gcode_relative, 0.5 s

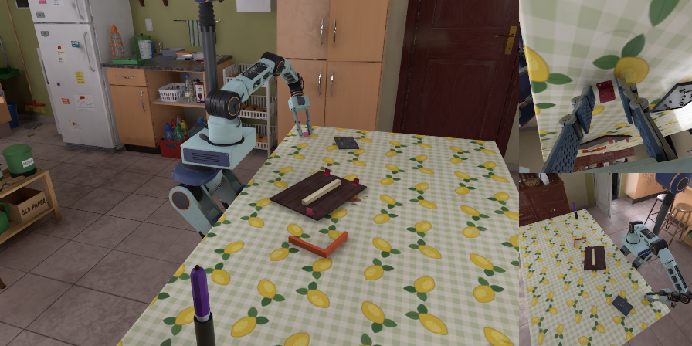R 235 510 26, 35 -53 -78, 84 55 0, 36. Base. Camera 674 -1381 726, -31 85 -43, 94 33 -3

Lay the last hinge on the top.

G91 G1 X0.0 Y0.0 Z0.0 A0.0 B0.0 C0.0 S0.3
